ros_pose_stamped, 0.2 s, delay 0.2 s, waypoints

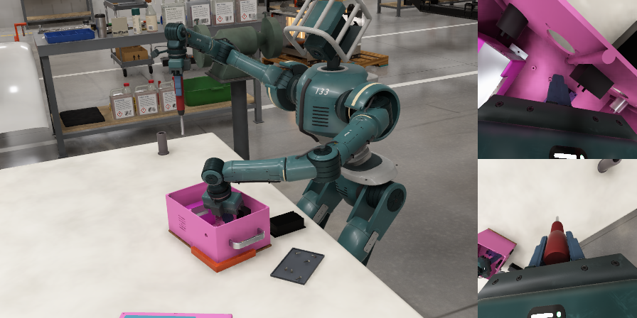R 414 -380 328, 2 0 -100, -56 -83 -1, 34. L 510 111 36, -27 -16 -95, -50 87 0, 0. Base. Camera 1201 1392 833, -46 -80 -38, -86 51 -5
right_pose: {position: {x: 0.4137, y: -0.3799, z: 0.3279}, orientation: {x: -0.956, y: 0.294, z: -0.010, w: 0.003}}
right_gripper: {position: 0.0340}
left_pose: {position: {x: 0.5096, y: 0.1113, z: 0.0358}, orientation: {x: 0.256, y: -0.954, z: 0.041, w: 0.154}}
left_gripper: {position: 0.0000}
base: {forward: 0.0000, left: 0.0000, turn_left: 0.000}

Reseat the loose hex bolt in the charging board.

right_pose: {position: {x: 0.4168, y: -0.3780, z: 0.3291}, orientation: {x: -0.956, y: 0.294, z: -0.009, w: 0.001}}
right_gripper: {position: 0.0003}
left_pose: {position: {x: 0.5175, y: 0.1206, z: 0.0318}, orientation: {x: 0.263, y: -0.955, z: 0.033, w: 0.130}}
left_gripper: {position: 0.0004}
base: {forward: -0.0002, left: 0.0002, turn_left: 0.001}
